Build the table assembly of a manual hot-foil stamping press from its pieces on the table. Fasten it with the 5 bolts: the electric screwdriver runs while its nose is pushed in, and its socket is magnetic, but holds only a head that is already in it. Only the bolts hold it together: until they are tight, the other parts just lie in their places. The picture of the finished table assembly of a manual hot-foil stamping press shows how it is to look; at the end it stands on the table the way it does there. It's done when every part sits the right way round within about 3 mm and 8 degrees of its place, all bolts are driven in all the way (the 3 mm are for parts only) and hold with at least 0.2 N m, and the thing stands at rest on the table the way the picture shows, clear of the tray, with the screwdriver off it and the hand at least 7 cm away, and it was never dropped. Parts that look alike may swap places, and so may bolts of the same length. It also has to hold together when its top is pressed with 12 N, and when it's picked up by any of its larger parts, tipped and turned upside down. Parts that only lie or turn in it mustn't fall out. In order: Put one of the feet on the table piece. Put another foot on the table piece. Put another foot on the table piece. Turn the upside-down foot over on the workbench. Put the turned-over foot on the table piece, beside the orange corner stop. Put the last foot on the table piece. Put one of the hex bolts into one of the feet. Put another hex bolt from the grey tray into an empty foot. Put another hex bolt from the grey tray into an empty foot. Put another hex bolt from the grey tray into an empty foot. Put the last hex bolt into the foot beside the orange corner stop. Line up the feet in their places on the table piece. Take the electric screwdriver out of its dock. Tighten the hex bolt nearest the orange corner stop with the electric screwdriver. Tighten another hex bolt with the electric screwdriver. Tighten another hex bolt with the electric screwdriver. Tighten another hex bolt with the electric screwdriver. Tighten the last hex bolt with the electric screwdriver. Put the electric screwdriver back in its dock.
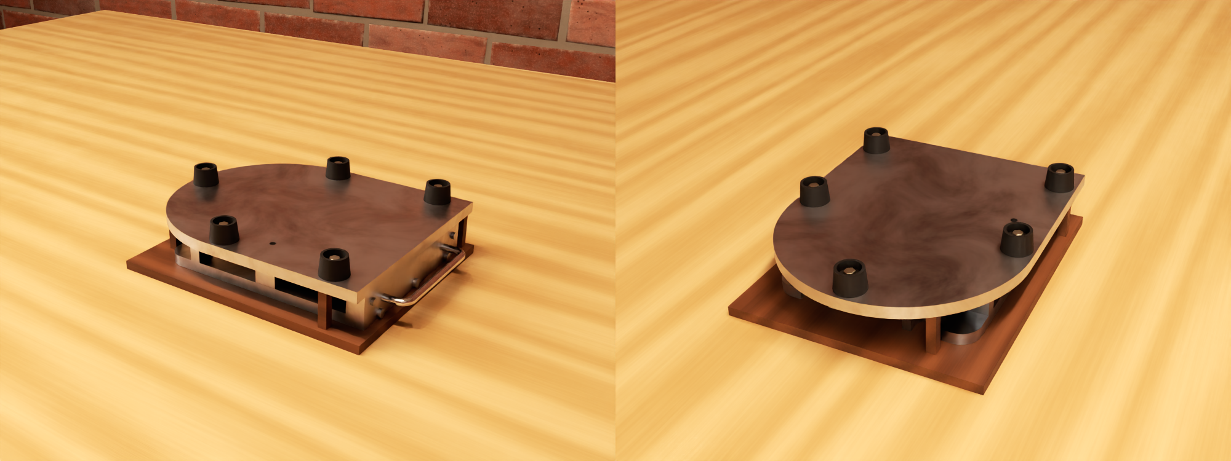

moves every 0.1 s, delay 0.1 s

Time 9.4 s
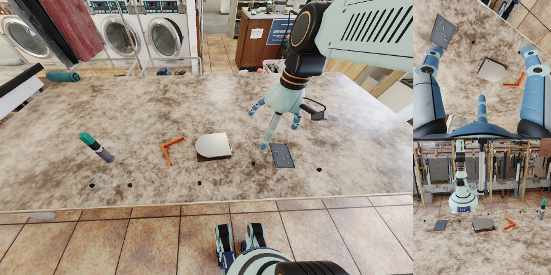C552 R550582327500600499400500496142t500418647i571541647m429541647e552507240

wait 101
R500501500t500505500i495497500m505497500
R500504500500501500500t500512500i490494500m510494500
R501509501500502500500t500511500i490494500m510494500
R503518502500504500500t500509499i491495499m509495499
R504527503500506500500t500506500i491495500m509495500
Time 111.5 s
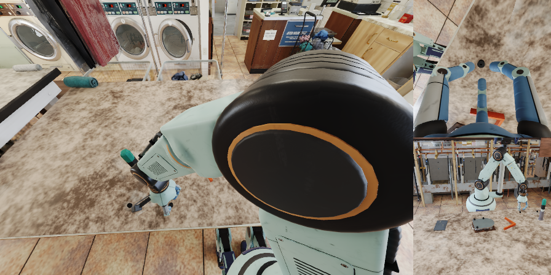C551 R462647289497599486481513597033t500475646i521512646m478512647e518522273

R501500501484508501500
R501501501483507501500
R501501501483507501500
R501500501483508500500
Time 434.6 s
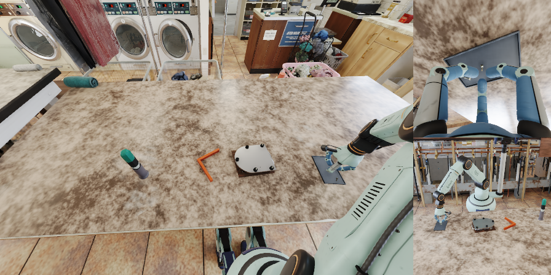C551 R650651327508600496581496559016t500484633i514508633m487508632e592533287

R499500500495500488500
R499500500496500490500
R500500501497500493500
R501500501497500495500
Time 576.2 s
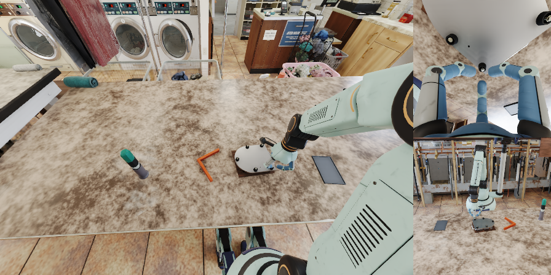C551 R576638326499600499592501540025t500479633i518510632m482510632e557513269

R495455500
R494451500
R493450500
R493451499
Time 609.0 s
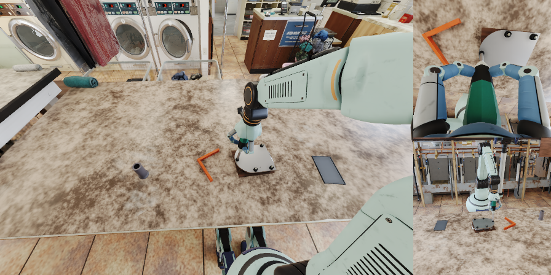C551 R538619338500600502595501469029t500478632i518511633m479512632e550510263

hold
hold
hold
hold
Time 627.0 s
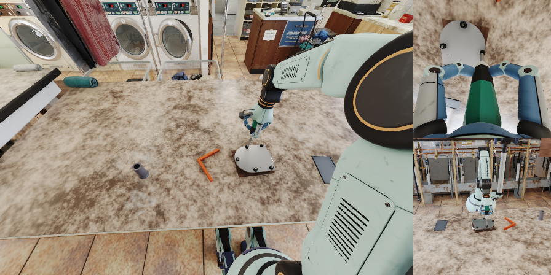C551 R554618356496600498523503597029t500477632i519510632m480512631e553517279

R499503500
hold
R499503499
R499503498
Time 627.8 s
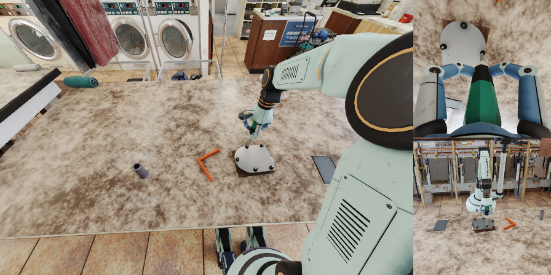C551 R553618356496600498523503597029t500477632i519510632m480512631e553517279

hold
hold
hold
R500503500
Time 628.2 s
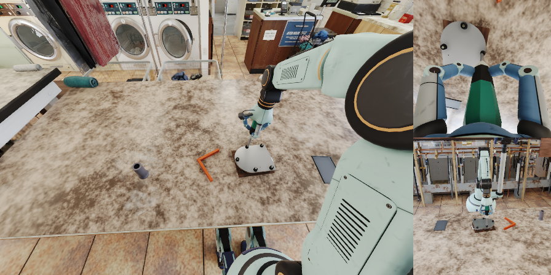C551 R553618356496600497523503597029t500477632i519510632m480512631e553517279

hold
hold
R499503500
hold
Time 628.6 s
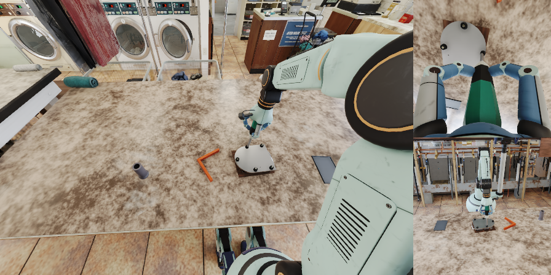C551 R553618356496600497523503597029t500477632i519510632m480512631e553517279

Ri475486479
R500503500
hold
hold
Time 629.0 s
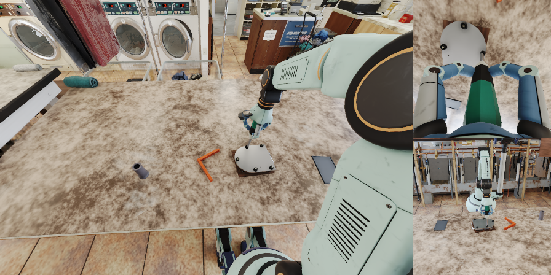C551 R553618356496600497523503597029t500477632i519510632m480512631e553517279

R499503500
R499503499
hold
R500503499
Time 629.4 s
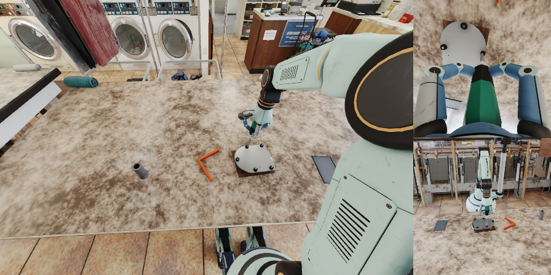C551 R553619355496600498523503597029t500477632i519510632m480512631e553517279

hold
R501503500
R501503501
R500503501
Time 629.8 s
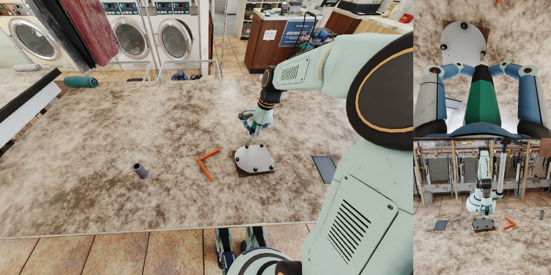C551 R553619355496600498523503597029t500477632i519510632m481512631e553517279

hold
R499503500
hold
hold
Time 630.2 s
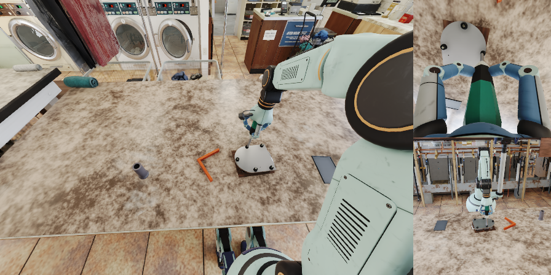C551 R553619356496600497523503597029t500477632i519510632m480512631e553517279

hold
hold
hold
hold
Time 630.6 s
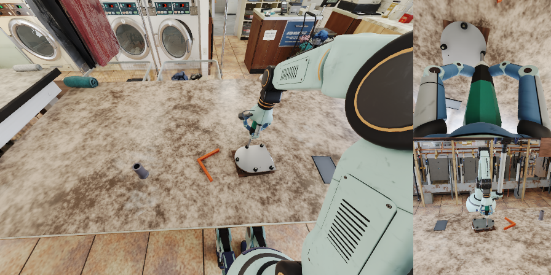C551 R553619356496600498523503597029t500477632i519510632m480512631e553517279

hold
hold
hold
hold
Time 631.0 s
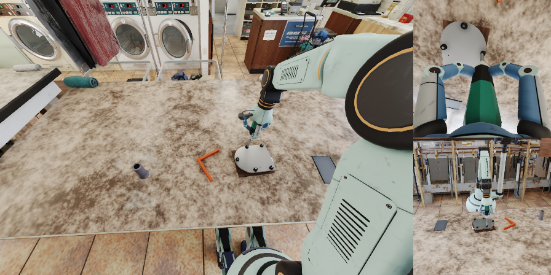C551 R553619355496600498523503597029t500477632i519510632m480512631e553517279

hold
hold
hold
Rm524486481
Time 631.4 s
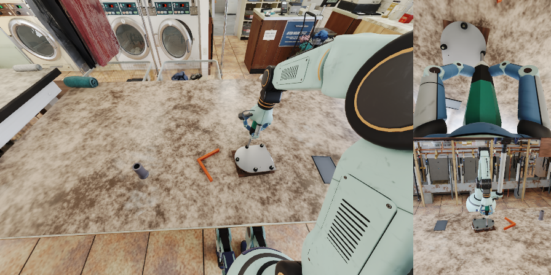C551 R553619355496600498523503597029t500477632i519510632m480512631e553517279

R499503500
hold
R499503499
hold
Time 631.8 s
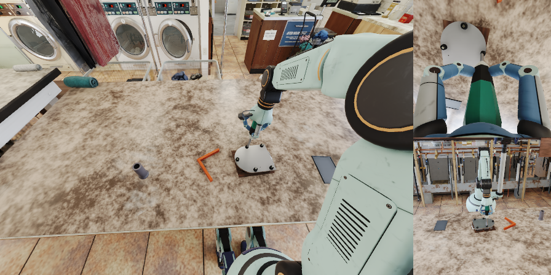C551 R553619355496600498523503597029t500477632i519510632m480512631e553517279

R500503499
R501502500
R501502501
R500503502
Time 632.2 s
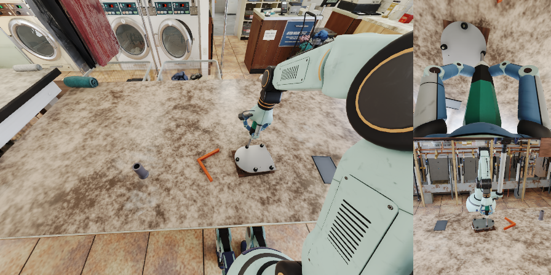C551 R553618355496600498523503597029t500477632i519509632m481512631e553517279

hold
R499503501
R499503500
hold
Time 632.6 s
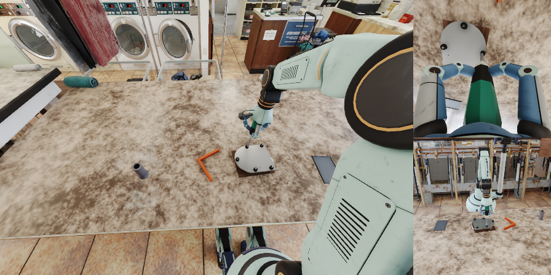C551 R553619356496600497523504597029t500477632i519509632m480512631e553517279

hold
hold
hold
hold
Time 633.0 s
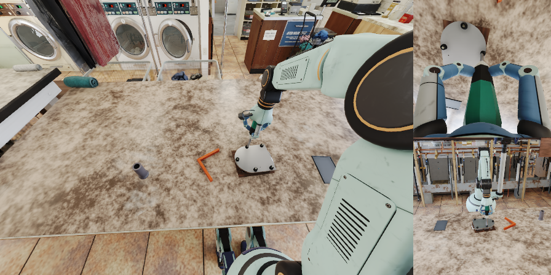C551 R553619356496600497523503597029t500477632i519509632m480512631e553517279

hold
R499501500
R499500500
R500499500
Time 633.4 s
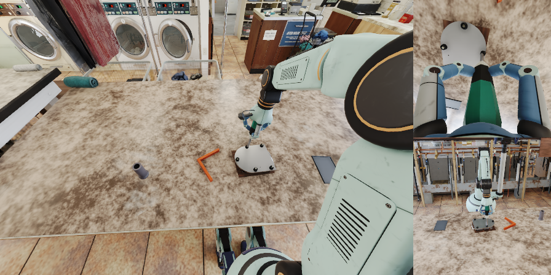C551 R553618356496600497523503597029t500477632i519510632m480512631e553517279

R500497501
hold
R500498500
hold
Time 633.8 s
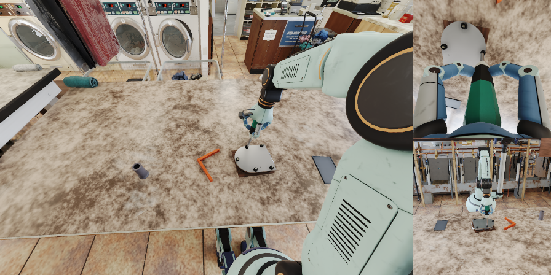C551 R553618356496600497523503597029t500477632i519509632m481512632e553517278

hold
Ri474486478
hold
hold
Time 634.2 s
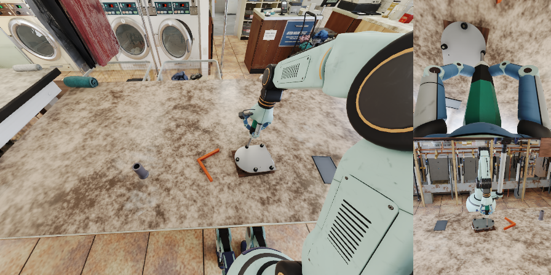C551 R553618355496600498523503597029t500477632i519509632m481512632e553517278

hold
hold
hold
hold
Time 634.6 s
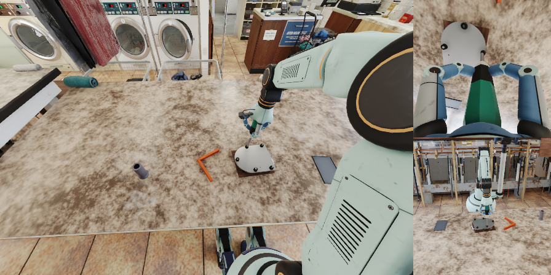C551 R553617355496600498523503597029t500477632i519509632m481512632e553517278

hold
hold
hold
hold
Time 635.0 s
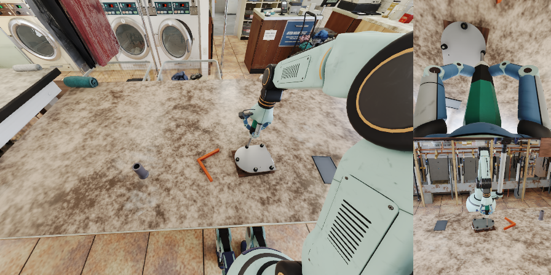C551 R553617355496600498523503597029t500477632i519509632m481512632e553517278

R500499499
hold
R501499498
hold
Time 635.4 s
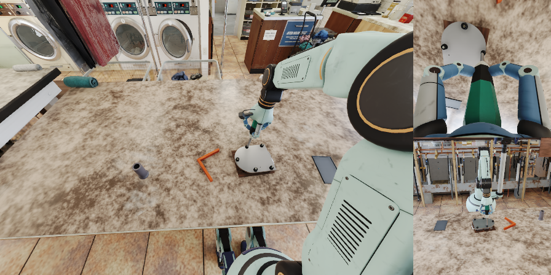C551 R553618355496600498523503597029t500477632i519509632m481512632e553517278

hold
R500500500
R500501500
R500501500
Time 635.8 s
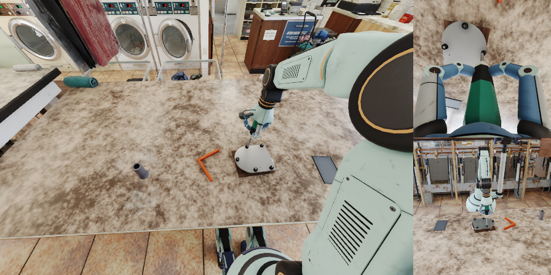C551 R554618355496600498523503597029t500477632i519509632m481512632e553517278

R500502499
R501503499
hold
R500502500
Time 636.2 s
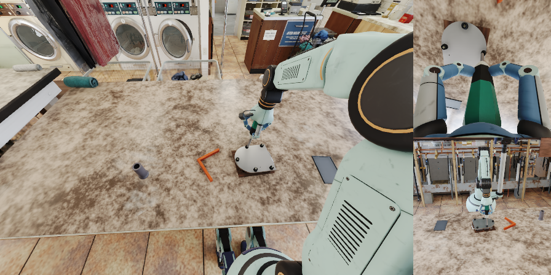C551 R554618355496600498523503597029t500477632i519509632m481513632e553517278

R500502500
hold
hold
hold
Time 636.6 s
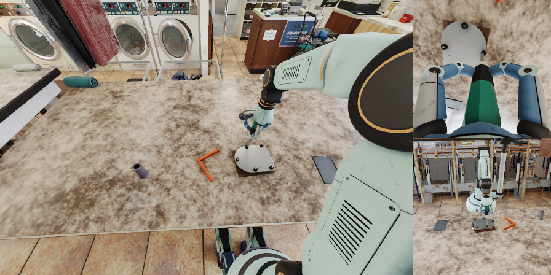C551 R554618355496600498523503597029t500477632i519509632m481513632e553517278

Ri474487479
R500502500
hold
R500503499
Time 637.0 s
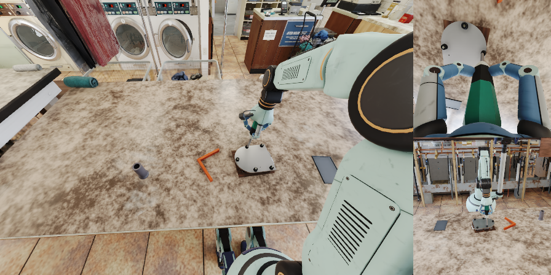C551 R554618355496600498523503597029t500477632i519509632m481513632e553517278

hold
hold
R500503500
hold
hold
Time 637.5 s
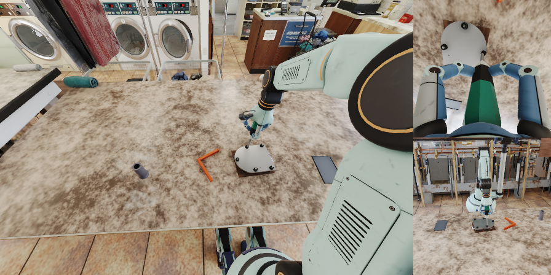C551 R554619355496600498523503597029t500477632i519509632m481513632e553517278

hold
hold
hold
hold
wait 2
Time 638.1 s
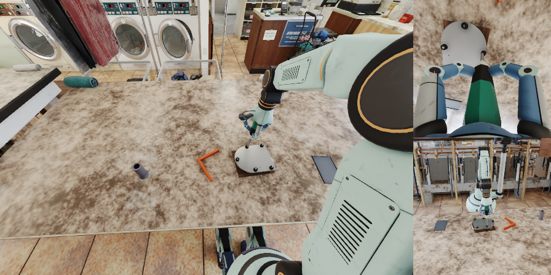C551 R554619355496600498523503597029t500477632i519509632m481513632e553517278

hold
R501503500
hold
hold
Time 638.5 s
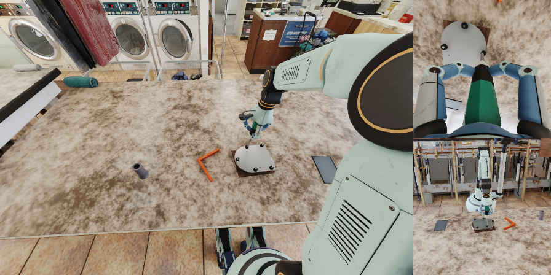C551 R554619355496600498523503597029t500477632i519509632m481513632e553517278

hold
hold
Rm523485480
R500503499
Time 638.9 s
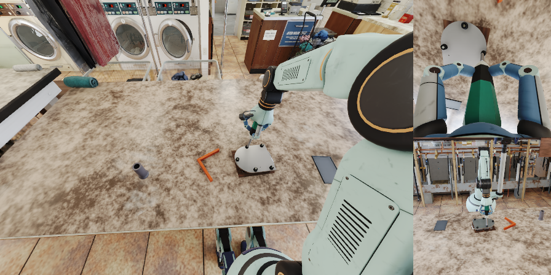C551 R554619355496600498523503597029t500477632i519509632m481513632e553517278

hold
R500503500
hold
hold
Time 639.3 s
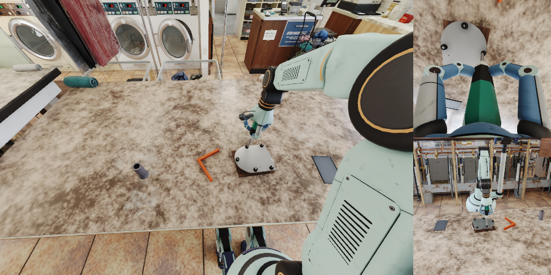C551 R554619355496600498523503597029t500477632i519509632m481512632e553517278

R500503499
hold
hold
R501503500
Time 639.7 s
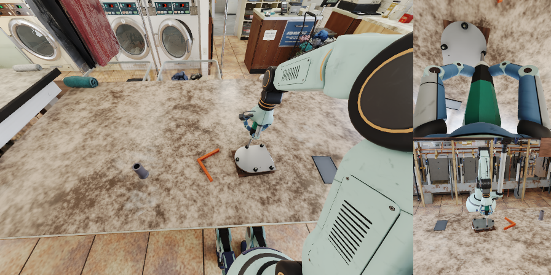C551 R554619355496600498523503597029t500477632i519509632m481513632e553517278

hold
R501503501
hold
R500503500
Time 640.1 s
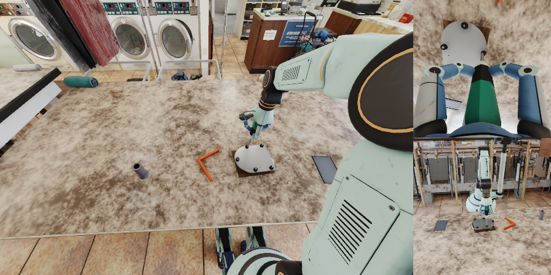C551 R554619355496600498523503597029t500477632i519509632m481512632e553517278

hold
hold
hold
hold
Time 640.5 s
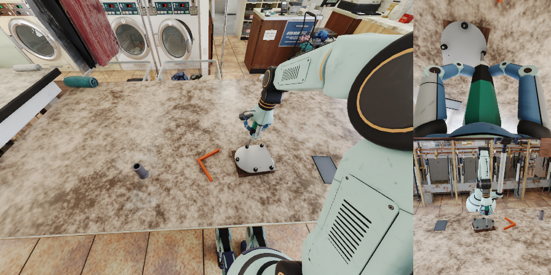C551 R554619355496600498523503597029t500477632i519509632m481512632e553517278

hold
hold
hold
hold
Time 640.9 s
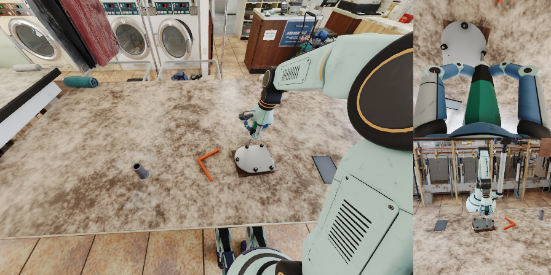C551 R554619355496600498523503597029t500477632i519509632m481512632e553517278

hold
hold
hold
hold
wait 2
